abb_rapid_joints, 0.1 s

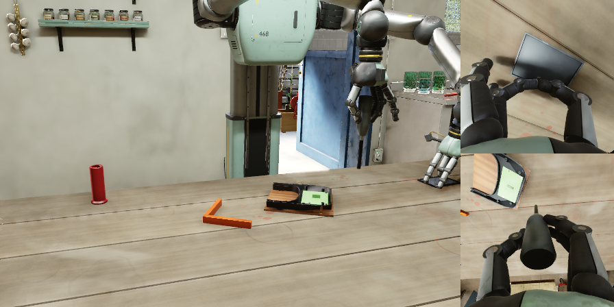R joints 104 -8 -114 65 -70 25 75, 570 83 1030, -1 2 -100, -1 100 2, 27, tips 0 -23 144, 23 18 146, 0 22 146, -23 78 145. L joints 77 55 -119 69 -58 13 42, 464 483 788, -16 -7 -98, -43 90 0, 0, tips 0 9 129, 23 -78 145, 0 -5 130, -23 -78 145. Torso joints 821. Base. Camera 1482 -562 1211, -93 27 -26, 28 96 0
T_ROB_R: MoveAbsJ [104.2,-8.4,-114.5,65.1,-70.0,24.5,74.6], vmax, fine, tool0;
T_ROB_R: g_MoveTo 26.6;
T_ROB_R: Set_thumb [0.0,-22.6,144.1];
T_ROB_R: Set_index [23.0,18.5,146.3];
T_ROB_R: Set_middle [0.0,21.7,146.5];
T_ROB_R: Set_ring [-23.0,78.0,144.8];
T_ROB_L: MoveAbsJ [76.9,55.1,-118.5,68.7,-57.9,12.8,41.7], vmax, fine, tool0;
T_ROB_L: g_MoveTo 0.0;
T_ROB_L: Set_thumb [0.0,8.9,128.6];
T_ROB_L: Set_index [23.0,-77.9,144.7];
T_ROB_L: Set_middle [0.0,-5.2,130.3];
T_ROB_L: Set_ring [-23.0,-77.7,144.8];
Set_torso [820.9];
Set_base [0.0,0.0,0.0];

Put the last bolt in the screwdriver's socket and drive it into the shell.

T_ROB_R: MoveAbsJ [104.3,-8.4,-114.4,65.2,-70.1,24.6,74.6], vmax, fine, tool0;
T_ROB_R: g_MoveTo 11.3;
T_ROB_R: Set_thumb [0.0,5.1,131.3];
T_ROB_R: Set_index [23.0,-4.2,136.6];
T_ROB_R: Set_middle [0.0,-2.3,137.3];
T_ROB_R: Set_ring [-23.0,77.8,144.8];
T_ROB_L: MoveAbsJ [76.9,55.2,-118.5,68.7,-58.0,12.8,41.7], vmax, fine, tool0;
T_ROB_L: Set_thumb [0.0,3.5,125.1];
T_ROB_L: Set_index [23.0,-77.9,144.6];
T_ROB_L: Set_middle [0.0,4.6,124.3];
T_ROB_L: Set_ring [-23.0,-78.3,144.8];
Set_base [0.0,-0.2,0.0];
